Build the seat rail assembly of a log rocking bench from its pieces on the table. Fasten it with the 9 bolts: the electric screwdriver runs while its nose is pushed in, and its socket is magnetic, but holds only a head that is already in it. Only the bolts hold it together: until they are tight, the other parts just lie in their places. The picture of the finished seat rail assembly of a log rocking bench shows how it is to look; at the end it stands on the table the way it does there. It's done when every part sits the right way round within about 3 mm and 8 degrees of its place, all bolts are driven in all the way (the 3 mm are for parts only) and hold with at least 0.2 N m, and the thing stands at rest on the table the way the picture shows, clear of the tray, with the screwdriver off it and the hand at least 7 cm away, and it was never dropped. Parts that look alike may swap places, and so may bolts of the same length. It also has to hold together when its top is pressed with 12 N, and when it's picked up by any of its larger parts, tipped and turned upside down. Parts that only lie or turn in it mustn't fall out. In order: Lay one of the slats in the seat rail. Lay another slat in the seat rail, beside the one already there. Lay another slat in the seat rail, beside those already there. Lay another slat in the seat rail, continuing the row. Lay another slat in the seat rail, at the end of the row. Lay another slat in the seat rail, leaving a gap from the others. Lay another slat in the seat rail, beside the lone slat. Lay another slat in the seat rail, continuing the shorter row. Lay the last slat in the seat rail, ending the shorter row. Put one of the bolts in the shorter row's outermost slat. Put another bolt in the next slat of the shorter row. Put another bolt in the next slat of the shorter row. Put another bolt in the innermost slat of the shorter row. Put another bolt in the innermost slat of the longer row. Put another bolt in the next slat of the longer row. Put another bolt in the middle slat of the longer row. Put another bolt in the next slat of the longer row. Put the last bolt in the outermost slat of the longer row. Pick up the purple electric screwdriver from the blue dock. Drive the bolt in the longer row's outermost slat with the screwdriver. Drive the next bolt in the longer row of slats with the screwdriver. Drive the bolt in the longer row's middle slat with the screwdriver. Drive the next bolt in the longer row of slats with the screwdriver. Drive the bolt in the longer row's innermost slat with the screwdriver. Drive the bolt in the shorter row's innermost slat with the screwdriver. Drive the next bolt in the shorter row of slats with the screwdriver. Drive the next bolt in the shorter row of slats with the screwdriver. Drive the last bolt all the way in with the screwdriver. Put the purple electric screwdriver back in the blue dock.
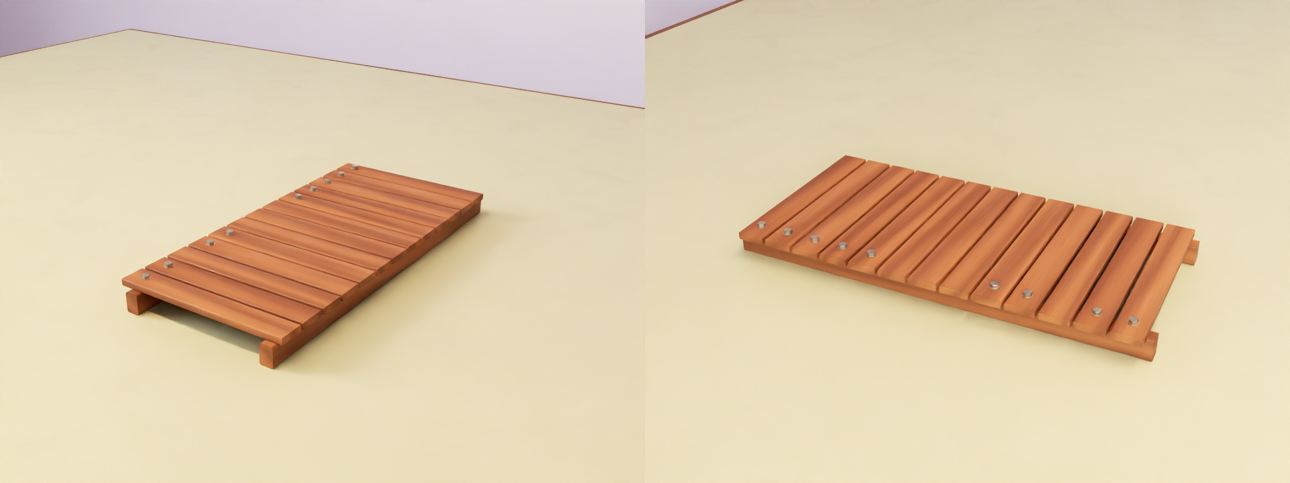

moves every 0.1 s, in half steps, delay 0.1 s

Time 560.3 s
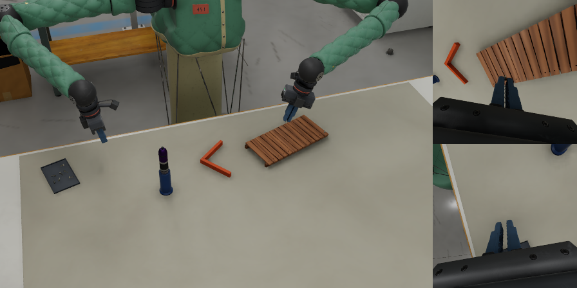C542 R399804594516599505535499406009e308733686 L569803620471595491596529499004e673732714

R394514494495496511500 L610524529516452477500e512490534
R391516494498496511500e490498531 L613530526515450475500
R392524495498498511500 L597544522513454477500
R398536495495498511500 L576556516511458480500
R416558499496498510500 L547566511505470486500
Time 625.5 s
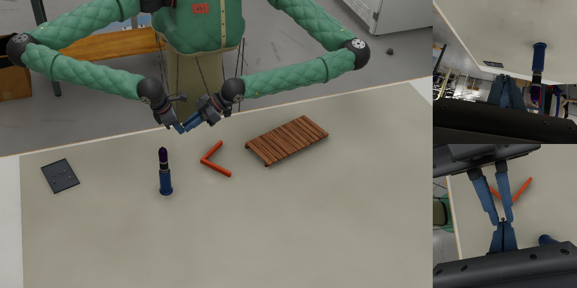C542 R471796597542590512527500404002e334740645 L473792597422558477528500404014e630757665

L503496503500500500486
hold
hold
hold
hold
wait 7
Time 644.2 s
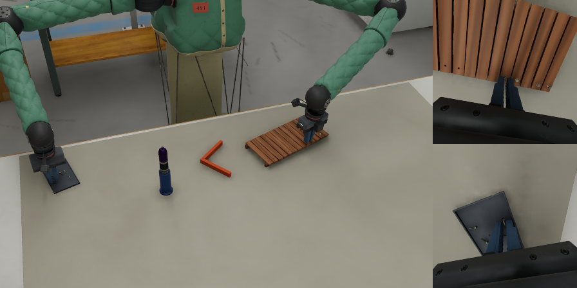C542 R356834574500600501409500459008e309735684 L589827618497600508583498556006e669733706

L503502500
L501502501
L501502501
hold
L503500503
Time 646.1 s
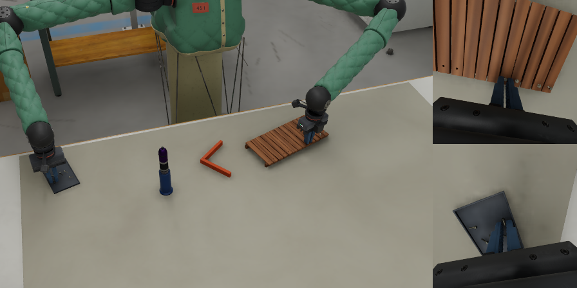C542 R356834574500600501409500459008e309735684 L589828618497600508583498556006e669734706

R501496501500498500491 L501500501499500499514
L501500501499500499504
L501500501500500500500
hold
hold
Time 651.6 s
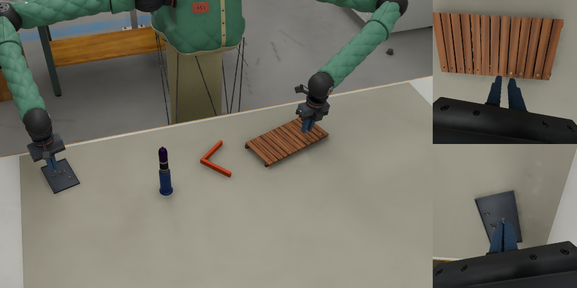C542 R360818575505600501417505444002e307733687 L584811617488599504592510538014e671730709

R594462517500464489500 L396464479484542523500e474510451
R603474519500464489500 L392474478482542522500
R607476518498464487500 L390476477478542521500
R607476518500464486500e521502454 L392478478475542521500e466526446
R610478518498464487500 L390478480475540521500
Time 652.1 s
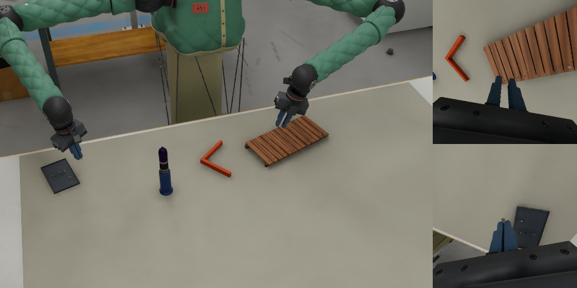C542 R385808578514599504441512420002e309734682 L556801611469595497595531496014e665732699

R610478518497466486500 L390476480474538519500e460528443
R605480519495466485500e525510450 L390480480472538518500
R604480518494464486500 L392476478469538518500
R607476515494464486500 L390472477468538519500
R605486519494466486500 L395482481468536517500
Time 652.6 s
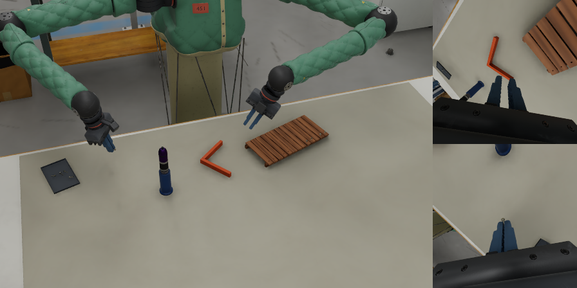C542 R413803582524597507473514405002e315734671 L526795604451586490579540453014e655737685

R605480516492466485500 L393474480465534517500e446538447
R603480519492466485500 L392472481464534515500
R604480521491466483500e541506442 L389474481461532515500e440538447
R601480521490466485500 L389480481461530515500
R592478515491470486500 L390480480459530514500e433542448
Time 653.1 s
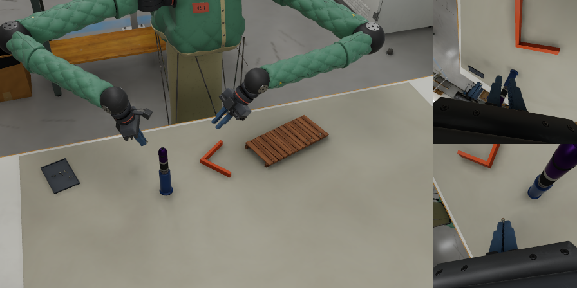C542 R441800587534593511506509401002e322736659 L497790598435574483553529420014e642746672

R575482513493476488500 L396486479461528513500
R557486509493482490500 L405500479464522510500
R538488509494488495500 L420510483471516508500e439540465
R519492506 L442516489480510506500
R507494504 L466514493
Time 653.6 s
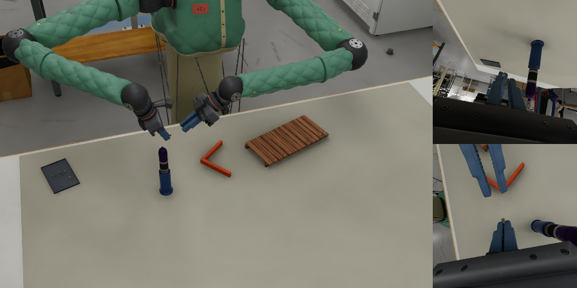C542 R459796589541591512527500404002e330738650 L470789592423560478530504405014e625756661

R503496503 L486508498
hold
hold
hold
hold
L500498503
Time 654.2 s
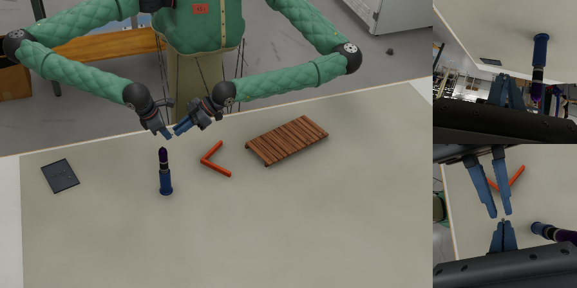C542 R460796589541591512528500404002e330738649 L465791591422558477528501404014e622758659

hold
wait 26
L499498501
L492498500
L486500498
L487502496
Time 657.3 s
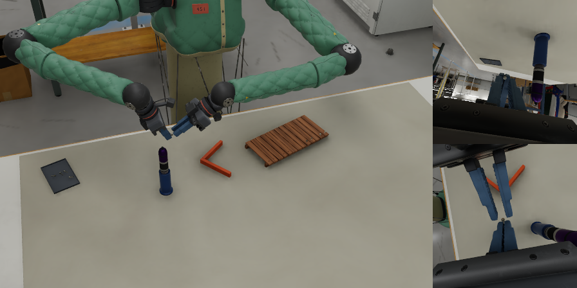C542 R460796589541591512527500404002e330738649 L464791590422558477528501404014e621758658

L493502499
hold
hold
L500496503499500501486
hold
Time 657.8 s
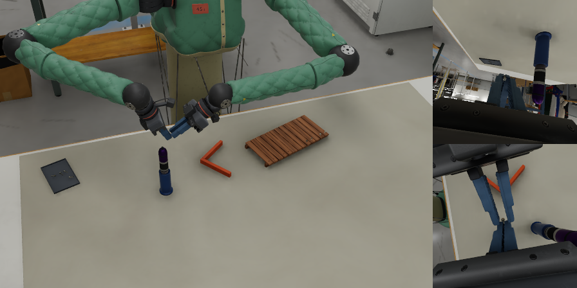C542 R460796589541591512528500404002e330738649 L462792590422558477528501404014e619759657

hold
hold
hold
hold
hold
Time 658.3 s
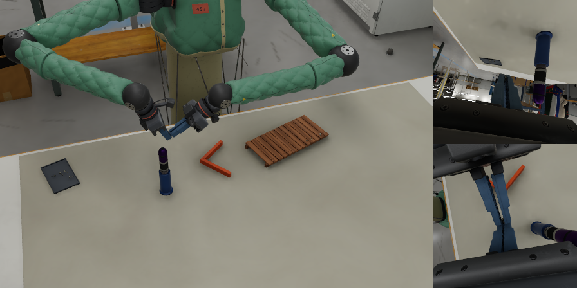C542 R460796589541591512527500404002e330738649 L462792590422558477528500404005e619759657

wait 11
R502496504500498500514
R502496504500498500508
hold
hold
hold
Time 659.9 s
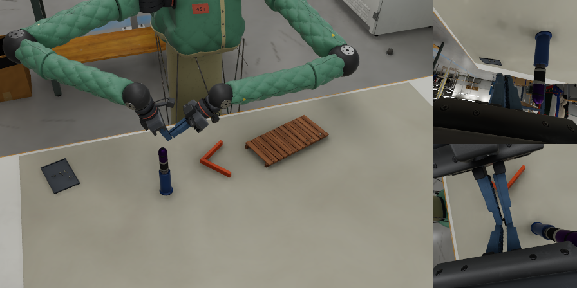C542 R460796589541591512528500404009e330738649 L462792589422558477528500404005e619759658

hold
R499494501 L504496504501500499500
R483480498500500503500 L524486509507496498500
R462468494499500504500 L549478513515490495500e527476512
R435476494497500506500 L578486519528480491500
R411494493497500509500 L598502521541472486500e549462527
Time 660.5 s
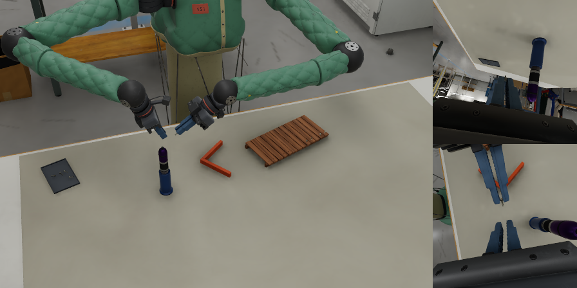C542 R454792588539591511528500404009e328737651 L469790591424561478534508406005e623756659

R399510493498498511500 L608516519545466484500
R398516492496498513500 L609522515545462484500
R396518491495498511500 L614524516543458483500e545468531
R398516492495498511500e475494542 L614522519543458483500
R398516495496498513500 L614522519540456480500
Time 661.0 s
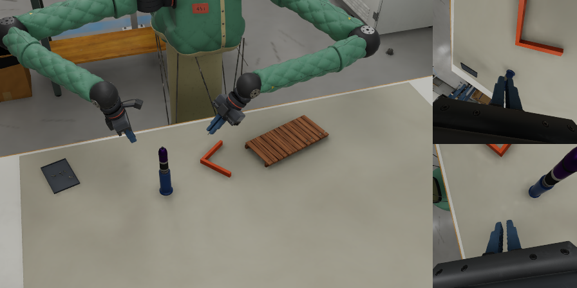C542 R427796585530595509530499404009e318735665 L498795595441579482566534433005e638746669

R398518495496500513500 L614522519538454480500
R396522491496500513500 L614524519536452479500
R398518489496498513500 L611518519533450479500e529468527
R395520489496498513500 L614518519529448478500
R396520491496498510500 L612516517526450478500
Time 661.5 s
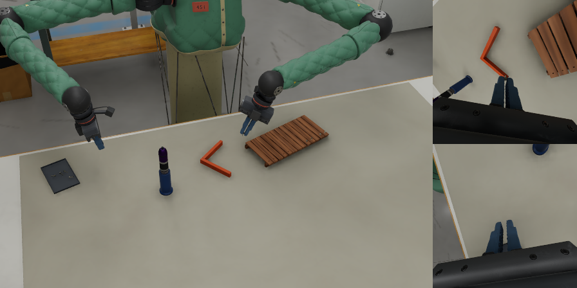C542 R399801583519598506531500405009e311733678 L528801600463592489592534481005e649736679

R394518494496498510500 L617520516525448477500e522474523
R394518494496498513500 L616522513522446477500
R396520494496500513500 L612530515519446477500
R396522491496500513500 L611540513516446474500e510488515
R399534491496498513500e496496510 L590554513512452476500
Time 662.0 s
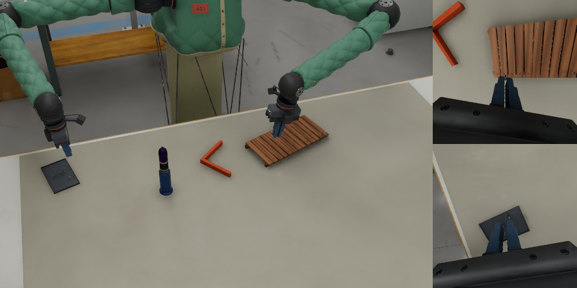C542 R370808580509600503532500405009e307732689 L558808603487599496593514533004e658730689

R406544492496498513500 L561562511509460478500e493512490
R419568493496498513500e503492494 L534554507505474486500
R450580500497498509500 L510550507e490530485
R482562499497498506500e509504476 L503516500
R497552503499500504500 L502512504e494518492
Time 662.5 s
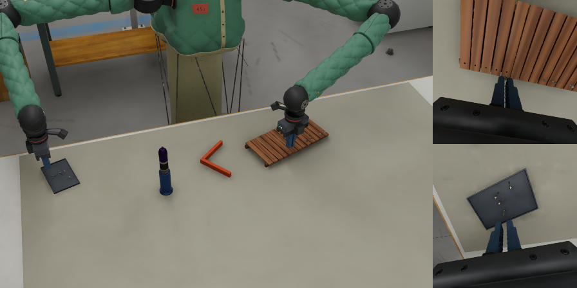C542 R351823579500600501534501406009e305732692 L570822605500600500583499556004e658730689

R503518503e508504480
L500502506e494512492
Re504502487
Le494512492
Re505500486
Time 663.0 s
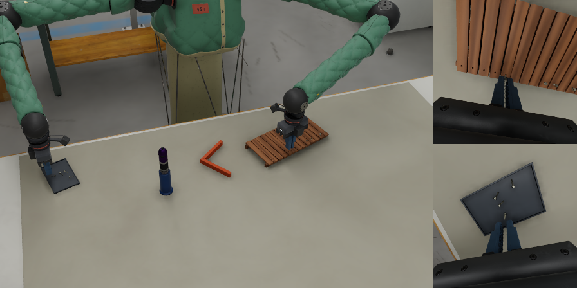C542 R351827579499600500534501406009e306733691 L569822605500600500583500555004e658732689

Le494512492
Re505502486
Le494512492
Re505500486
Le494512492
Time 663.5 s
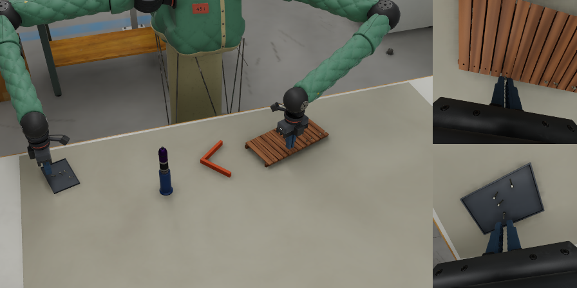C542 R351828579499600500534501406009e306733691 L569823605500600500583500555004e658731689

Re505500486
L502502504e494514492
Re505502486
Le494512492
Re505500486
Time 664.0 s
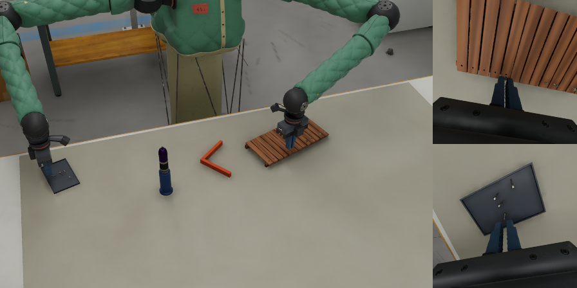C542 R351827579499600500534501406009e306733691 L570822605500600500583500555004e658732689

Le494512492
Re505500486
Le494512492
Re505502486
Le494512492
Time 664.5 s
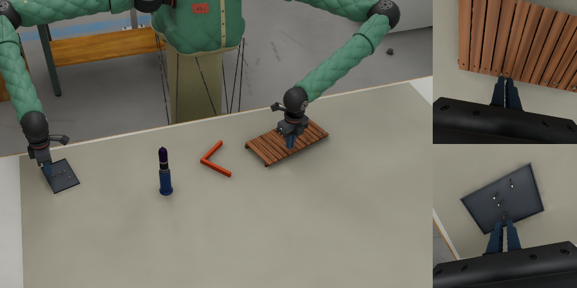C542 R351828579499600500534501406009e306733691 L570823605500600500583500555004e658731689

Re505500486
Le494512492
Re505502486
Le494512492
Re505500486
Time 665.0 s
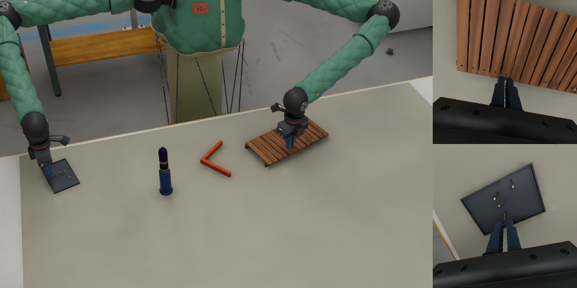C542 R351827579499600500534501406009e306733691 L570822605500600500583500555004e658732689

Le494512492
Re505500486
Le494514492
Re505502486
Le494512492
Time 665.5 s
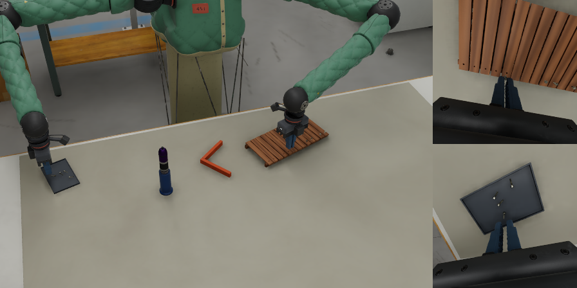C542 R351828579499600500534501406009e306733691 L570823605500600500583500555004e658731689

Re505500486
Le494514492
Re505500486
Le494512492
Re505500486
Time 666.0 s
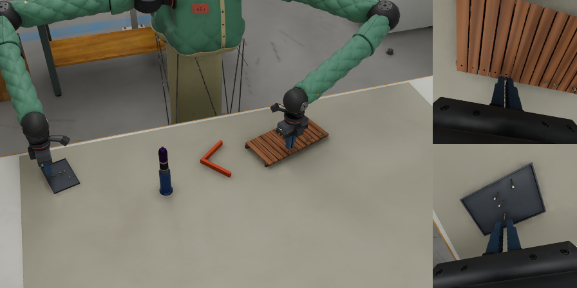C542 R351827579499600500534501406009e306733691 L570822605500600500583500555004e658732689

Le494514492
Re505500486
Le494512492
Re505500486
Le494514492
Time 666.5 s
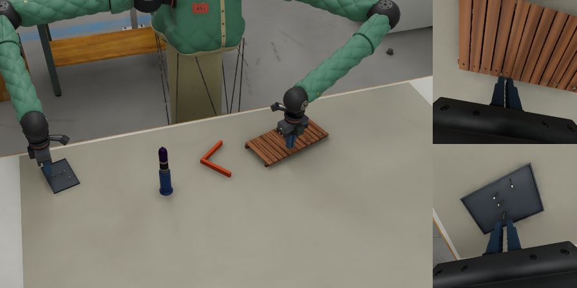C542 R351828579499600500534501406009e306733691 L570823605500600500583500555004e658731689

Re505502486
hold
hold
hold
R501496501
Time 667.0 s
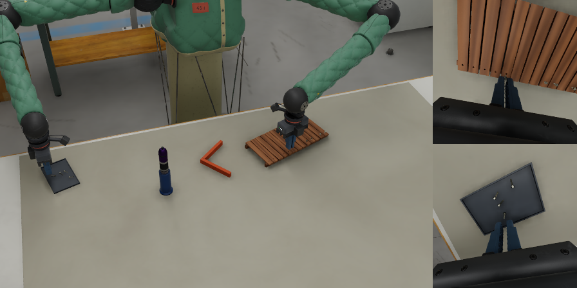C542 R351828579499600500534501406009e306732690 L570823605500600500583500555004e658731689

hold
hold
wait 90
R503506503 L503502503
R503518503500502500500 L506508503
R503522503500504500500 L506510503
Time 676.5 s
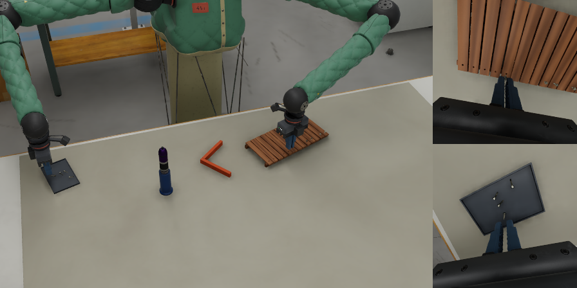C542 R352828579499600500534501406009e306732690 L570823605500600500583500555004e658731689

R504520504 L503510503500498500500
R503514503 L501506501
R501508501 L500504503
hold
hold
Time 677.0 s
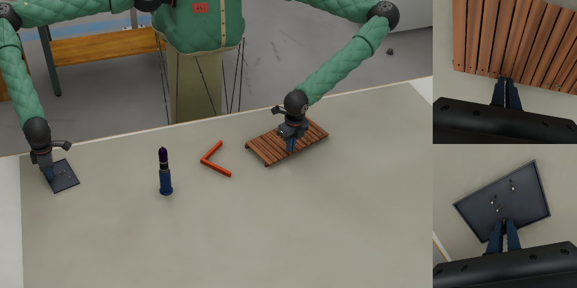C542 R352834579499600500532501405009e307734689 L570825605500600500583500556004e658732689

hold
hold
hold
hold
hold
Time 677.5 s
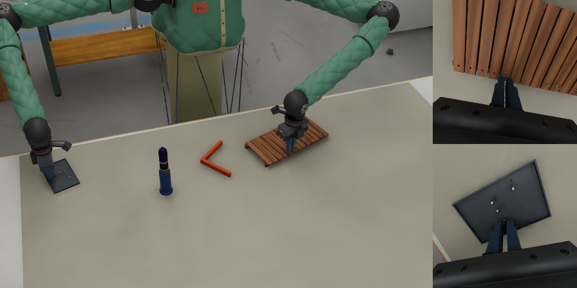C542 R352834579499600500532501405009e307734689 L570825605500600500583500556004e658733689

hold
hold
hold
L502498504
hold
